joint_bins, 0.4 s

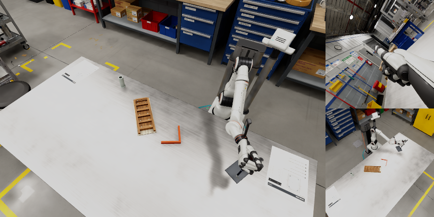R joints -17 -2 121 133 47 -74, 637 329 1005, 25 97 7, 96 -26 8, 0, tips 92 136 114, 31 54 86, 7 51 76, -17 52 68, -40 54 86. Torso joints 179. Base. Camera 1151 50 1847, -54 -32 -78, -51 86 0

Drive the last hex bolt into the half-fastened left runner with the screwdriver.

135 133 127 102 144 141 0 128 128 128 128 128 128 128 128 128 128 128 128 128 128 128 128 128 128 128
